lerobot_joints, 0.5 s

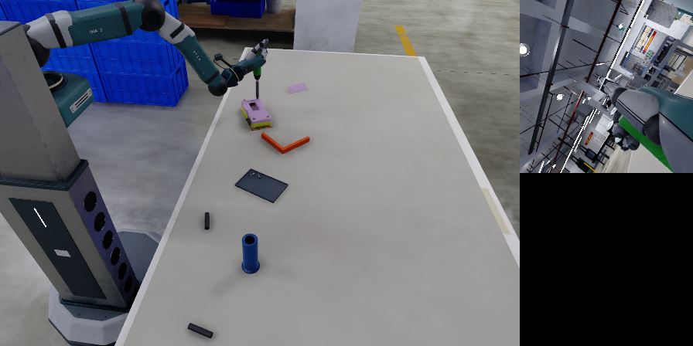R joints 49 79 72 -81 97, 579 -554 1027, 93 -16 34, -21 -97 12, 0, tips 68 94 80, 22 40 74, 5 38 71. Torso joints 710. Base. Camera -753 -730 1551, 74 10 -66, 13 -99 0
{"j1.pos": 49.3, "j2.pos": 79.1, "j3.pos": 71.7, "j4.pos": -81.1, "j5.pos": 96.7, "grip.pos": 0, "thumb_x.pos": 67.8, "thumb_y.pos": 93.9, "thumb_z.pos": 79.6, "index_x.pos": 21.6, "index_y.pos": 40.1, "index_z.pos": 74.3, "middle_x.pos": 4.5, "middle_y.pos": 37.6, "middle_z.pos": 71.4, "t1.pos": 710.3, "forward.pos": 0.0, "left.pos": 0.0, "turn_left.pos": 0.0}

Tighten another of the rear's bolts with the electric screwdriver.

{"j1.pos": 49.2, "j2.pos": 79.9, "j3.pos": 70.6, "j4.pos": -81.0, "j5.pos": 96.5, "grip.pos": 0, "thumb_x.pos": 64.9, "thumb_y.pos": 95.5, "thumb_z.pos": 80.0, "index_x.pos": 22.0, "index_y.pos": 41.5, "index_z.pos": 68.3, "middle_x.pos": 4.7, "middle_y.pos": 40.1, "middle_z.pos": 63.8, "t1.pos": 710.4, "forward.pos": 0.0, "left.pos": 0.0, "turn_left.pos": 0.0}
